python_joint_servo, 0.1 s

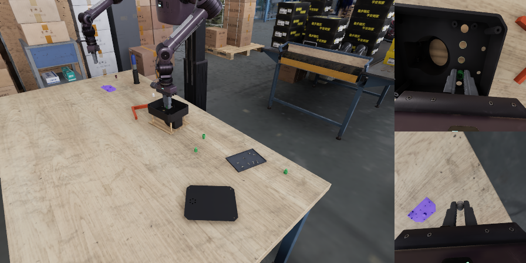R joints 79 58 -106 74 -63 0 137, 495 -416 908, 0 -1 -100, -49 -87 1, 14. L joints 76 66 -118 91 -48 -6 -55, 398 397 843, 0 0 -100, 18 -98 0, 15. Torso joints 860. Base. Camera 955 1331 1394, -53 -64 -55, -78 63 1
right.servo_j([1.371, 1.011, -1.851, 1.296, -1.108, 0.008, 2.390])
right.gripper.move(0.014)
left.servo_j([1.324, 1.151, -2.068, 1.585, -0.842, -0.112, -0.965])
left.gripper.move(0.015)
torso.move(0.860)
base.move(0.000, 0.000, 0.000)

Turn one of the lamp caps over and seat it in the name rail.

right.servo_j([1.372, 1.013, -1.851, 1.298, -1.108, 0.008, 2.390])
right.gripper.move(0.000)
left.servo_j([1.318, 1.147, -2.068, 1.580, -0.836, -0.111, -0.966])
left.gripper.move(0.000)
